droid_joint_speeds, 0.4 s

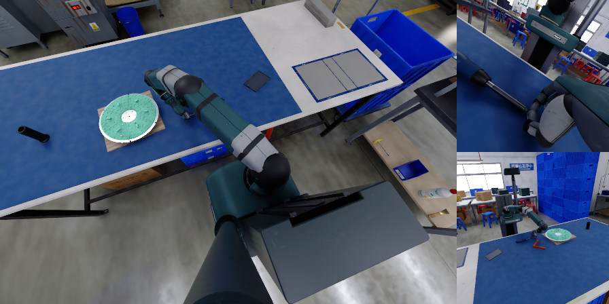R joints -27 73 49 104 -158, 524 205 2, -7 -29 -95, -98 -16 12, 0, tips 18 41 106, 19 53 108, 6 45 62. Torso joints 550. Base. Camera -7 155 715, 34 -12 -93, -33 -95 0

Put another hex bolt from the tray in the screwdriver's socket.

[0.01, 0.00, 0.00, 0.00, -0.01, 1.00, 0.000, 0.000, 0.000, 0.000, 0.000, 0.000, 0.000, 0.000, 0.000, 0.000, 0.000, 0.000, 0.000]
